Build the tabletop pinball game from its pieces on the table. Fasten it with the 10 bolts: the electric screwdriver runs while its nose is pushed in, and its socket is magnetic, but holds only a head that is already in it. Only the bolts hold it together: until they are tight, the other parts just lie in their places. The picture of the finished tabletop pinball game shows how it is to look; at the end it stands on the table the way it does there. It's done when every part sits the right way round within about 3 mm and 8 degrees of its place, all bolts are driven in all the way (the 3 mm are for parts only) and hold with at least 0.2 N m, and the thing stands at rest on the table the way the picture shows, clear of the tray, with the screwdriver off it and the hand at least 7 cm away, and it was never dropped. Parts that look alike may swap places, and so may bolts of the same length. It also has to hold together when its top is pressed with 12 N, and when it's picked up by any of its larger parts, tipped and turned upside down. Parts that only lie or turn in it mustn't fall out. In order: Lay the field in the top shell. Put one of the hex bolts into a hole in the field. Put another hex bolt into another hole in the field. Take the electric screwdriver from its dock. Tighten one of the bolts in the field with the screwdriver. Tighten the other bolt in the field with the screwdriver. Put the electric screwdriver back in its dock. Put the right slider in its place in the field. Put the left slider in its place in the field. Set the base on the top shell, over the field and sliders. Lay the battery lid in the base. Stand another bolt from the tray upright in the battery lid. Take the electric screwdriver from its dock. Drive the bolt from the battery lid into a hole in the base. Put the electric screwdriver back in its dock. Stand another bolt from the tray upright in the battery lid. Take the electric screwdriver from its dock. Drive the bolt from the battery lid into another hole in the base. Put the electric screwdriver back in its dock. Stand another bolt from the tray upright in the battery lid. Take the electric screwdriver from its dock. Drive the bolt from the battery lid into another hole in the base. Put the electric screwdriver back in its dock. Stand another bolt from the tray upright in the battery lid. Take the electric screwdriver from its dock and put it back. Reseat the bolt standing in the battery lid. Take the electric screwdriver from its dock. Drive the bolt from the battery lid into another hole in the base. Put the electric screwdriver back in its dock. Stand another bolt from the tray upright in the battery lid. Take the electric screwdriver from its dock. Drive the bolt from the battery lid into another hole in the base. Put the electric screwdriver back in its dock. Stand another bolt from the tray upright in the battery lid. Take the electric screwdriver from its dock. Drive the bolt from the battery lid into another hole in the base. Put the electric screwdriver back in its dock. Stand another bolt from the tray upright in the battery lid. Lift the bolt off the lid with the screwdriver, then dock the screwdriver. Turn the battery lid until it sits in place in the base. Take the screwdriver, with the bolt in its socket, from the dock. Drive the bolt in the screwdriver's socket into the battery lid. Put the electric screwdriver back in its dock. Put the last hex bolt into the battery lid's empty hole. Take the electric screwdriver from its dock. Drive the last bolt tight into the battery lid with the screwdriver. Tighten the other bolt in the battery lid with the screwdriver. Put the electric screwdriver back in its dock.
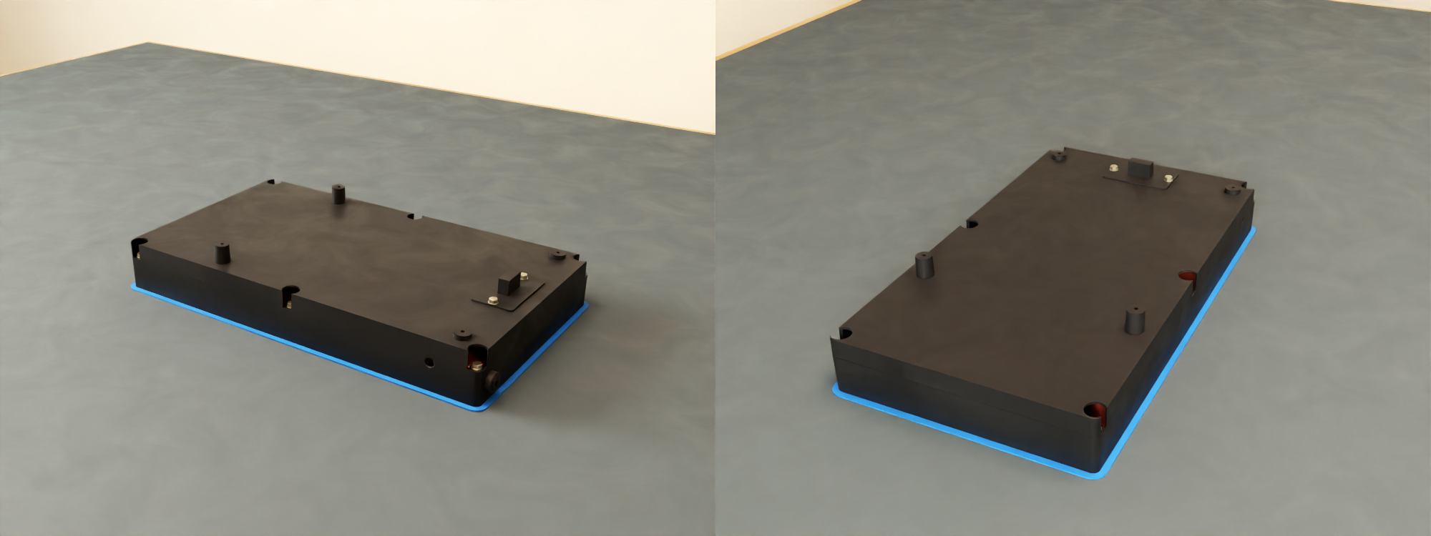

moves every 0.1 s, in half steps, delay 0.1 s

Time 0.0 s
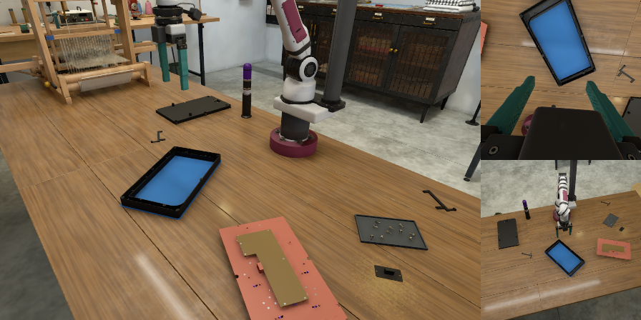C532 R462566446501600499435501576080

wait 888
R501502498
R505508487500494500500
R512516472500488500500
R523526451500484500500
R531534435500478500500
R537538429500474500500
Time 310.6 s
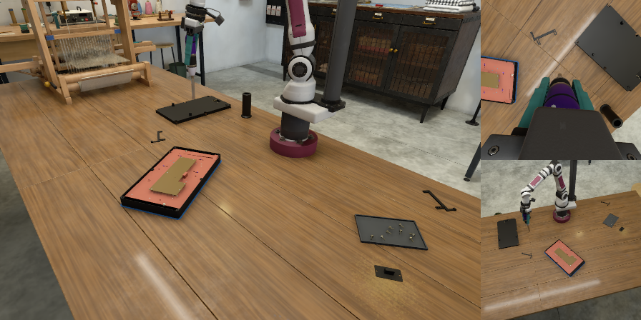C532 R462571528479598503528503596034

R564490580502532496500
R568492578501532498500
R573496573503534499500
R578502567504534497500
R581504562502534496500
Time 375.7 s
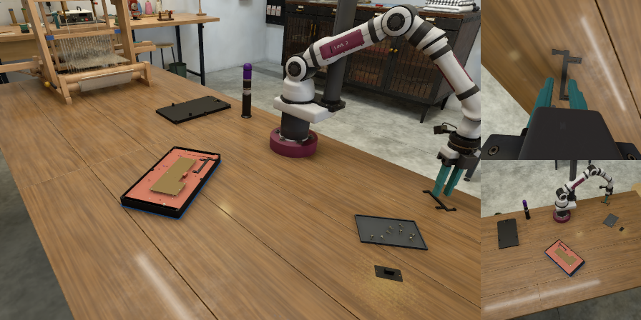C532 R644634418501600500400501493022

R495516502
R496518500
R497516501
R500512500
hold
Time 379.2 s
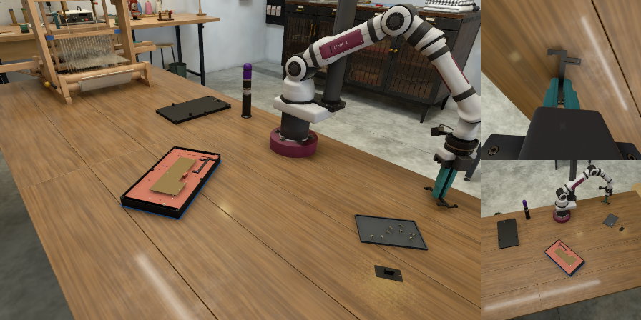C532 R641635417501600500400501497007

R434476444502538501500
R422478442501542503500
R414480445499544502500
R408480446499544502500
R405478449499544502500
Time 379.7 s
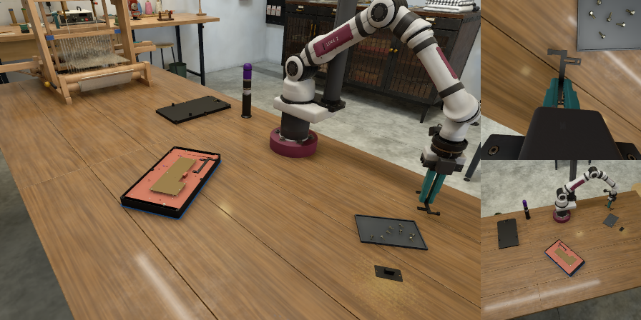C532 R621628403502600500406502534007

R401480452499544502500
R401484456499544502500
R400486462501544503500
R399488469500544504500
R400490476500544504500
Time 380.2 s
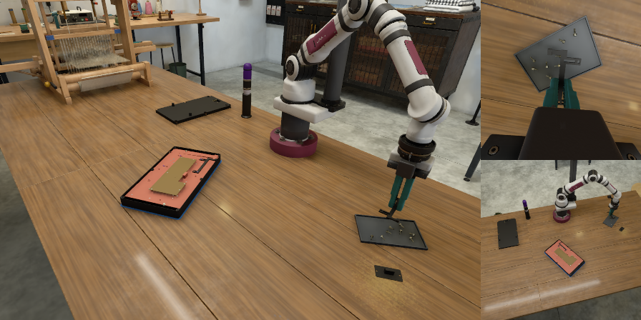C532 R595623392502600500428501569007

R397494481499544502500
R395496482499544502500
R396492487501544503500
R396488492501544503500
R395488495501544503500
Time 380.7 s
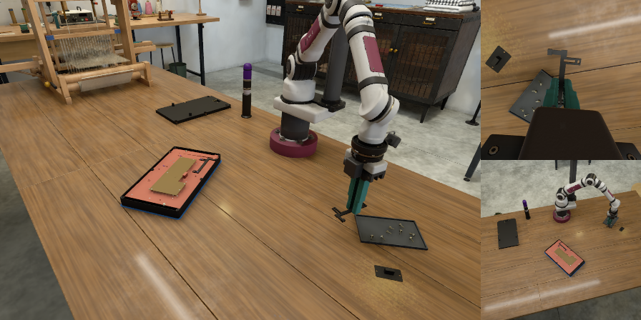C532 R567621387501600500462501592007

R394492500501544503500
R393494506499544502500
R395494511499544502500
R397496517501544503500
R400498520501544503500
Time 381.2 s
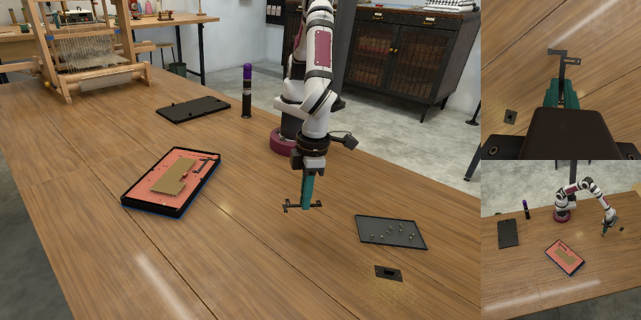C532 R539619389502600499503501600007

R401498526501544503500
R401498530501544503500
R400500532501544503500
R404502534501544503500
R410504539501544503500
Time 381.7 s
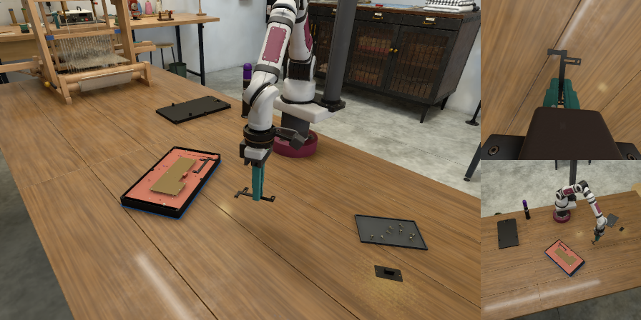C532 R513619396501600499543500590007

R413506543501544503500
R412504549501546503500
R410502557501546503500
R414500566502544501500
R419500571502544501500
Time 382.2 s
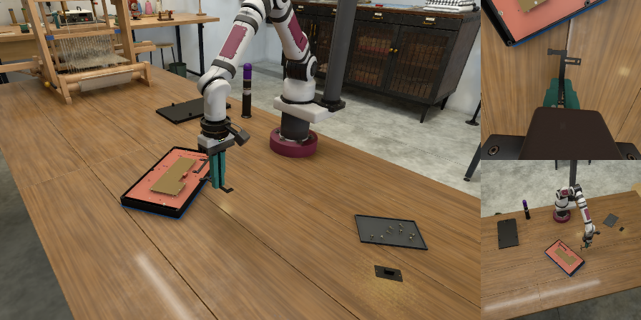C532 R489619410500600499577501564007

R420504573503546504500
R420508576503546504500
R424512578502544501500
R429514578502544501500
R434514581502546501500
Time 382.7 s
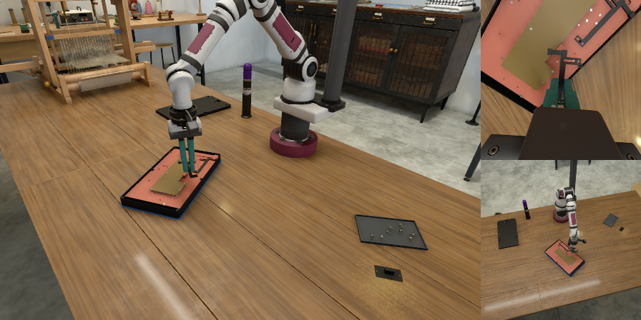C532 R468621430500600499596500527007

R440516586501546503500
R445514589503546504500
R450510589504546502500
R455516583502544501500
R464524574502538501500
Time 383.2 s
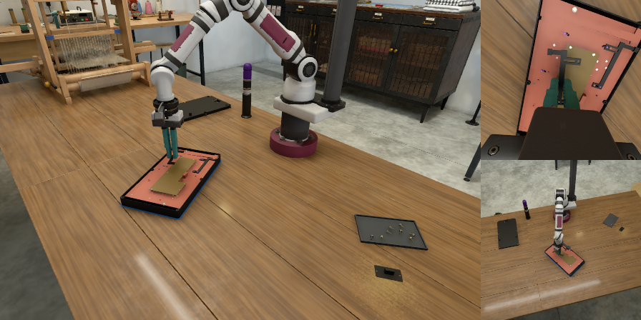C532 R453625453500600499599500483007

R476530546502524501500
R487532520502512501500
R496520507
hold
hold
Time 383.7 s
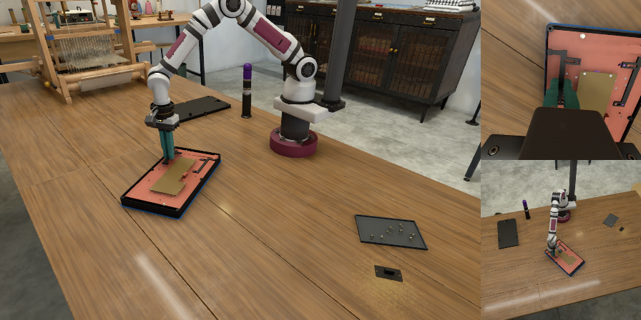C532 R449631461500600500595500468007

hold
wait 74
R496502498
R495504497
R497504501
R499504502499498502500
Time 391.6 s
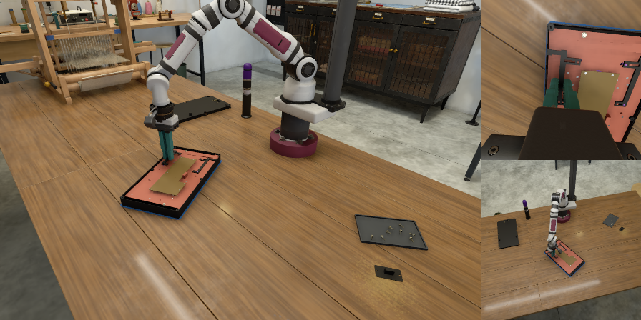C532 R448632461500600500595500468007

R499506502
R499506502
R500504500
hold
R498504499500498500500
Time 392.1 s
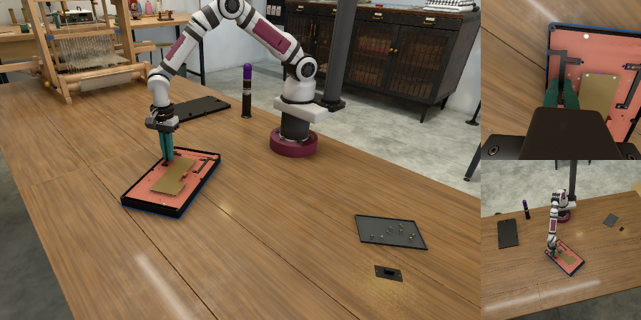C532 R448633461499600500595501469007

hold
R499504497
R502504496500500500500
R503504499500502500500
R504504500
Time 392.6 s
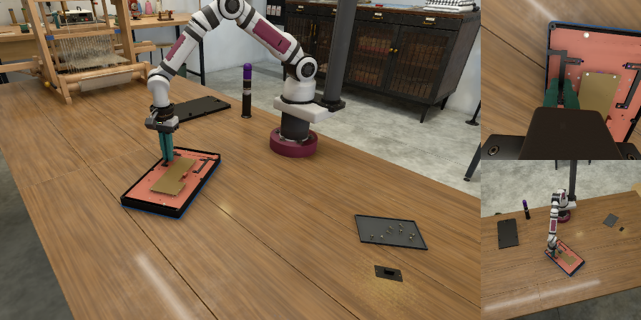C532 R448633461499600500595501469007

R502504501500502500500
R501504503
R500504504501502498500
R499504502
R497502501
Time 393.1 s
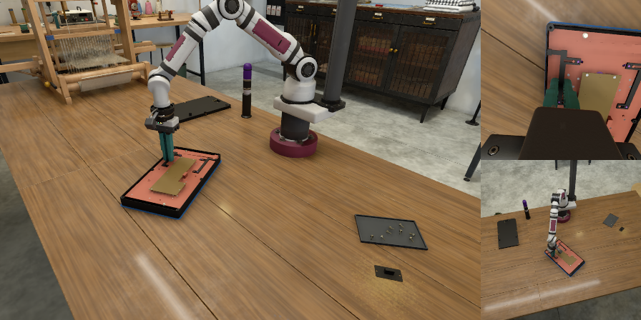C532 R449633461499600500595501468007

R498502499
R499500497499498502500
R499500497
R501500498500498500500
R503502499
R502502501500498500500
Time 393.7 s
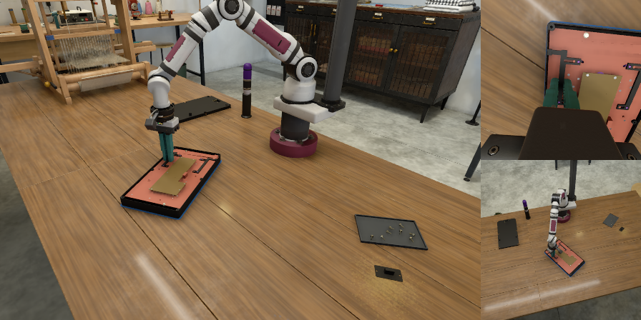C532 R448633461499600500595501469007

R503502504
R501502503
R499502502
R497500501500502500500
R498500499
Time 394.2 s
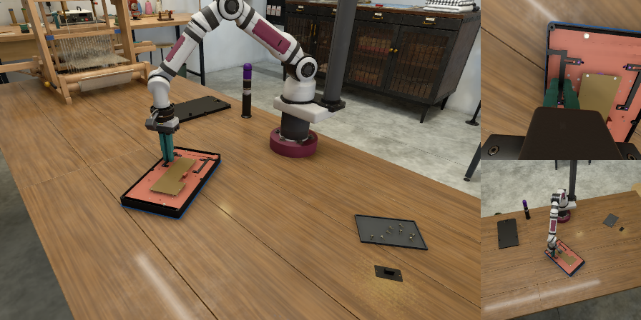C532 R448634461499600500595501469007

R499500497502502501500
hold
hold
R501502498
hold
hold
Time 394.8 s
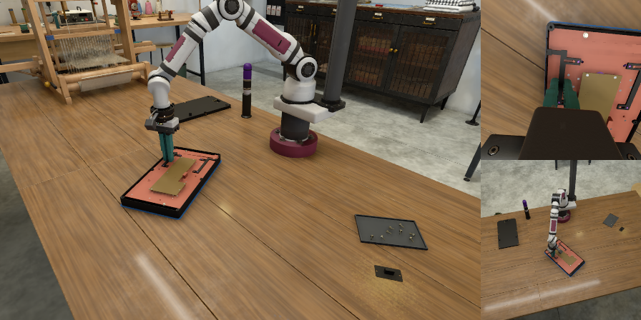C532 R448634461499600501595501468007

R501500498498498499500
hold
R501500498500500500500
hold
hold
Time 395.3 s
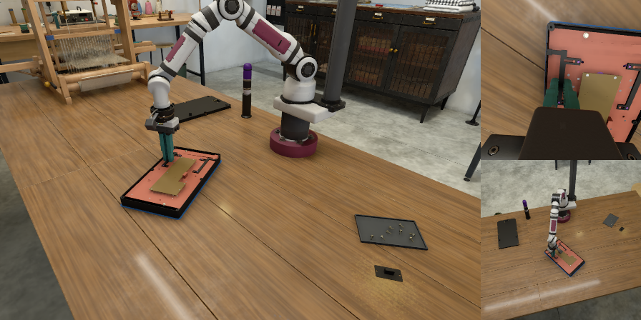C532 R448634461499600501595501468007

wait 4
R503498499500500500514
R503498499500500500508
R500500500
hold
R500500500
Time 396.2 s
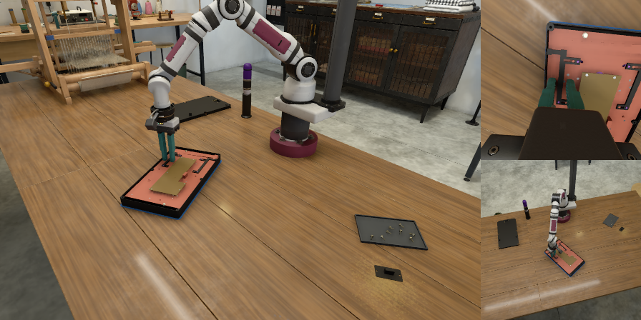C532 R449633461499600501595501468015

hold
R500498500
R500490500
R499482502
R499480502
R499482502
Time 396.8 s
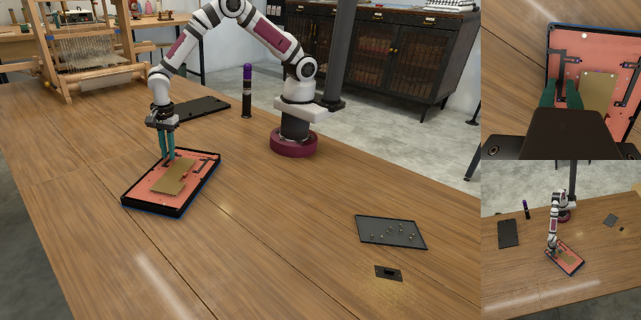C532 R449631461499600501595501468015

R500488500
hold
R500500500
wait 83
R499498502
R497486505500496500500
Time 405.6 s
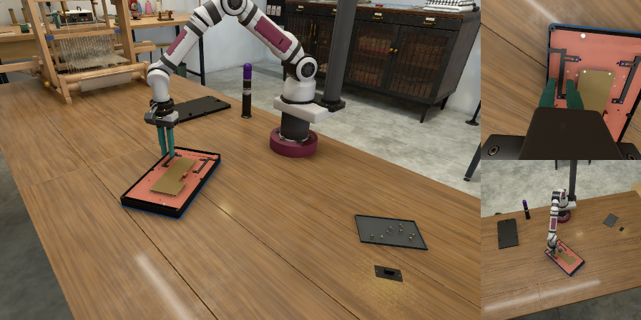C532 R449629461499600501595501468015

R495476518500492500511
R493482548500476500500
R491494579500460500500
R495500594501452498500
R499500598501448498500
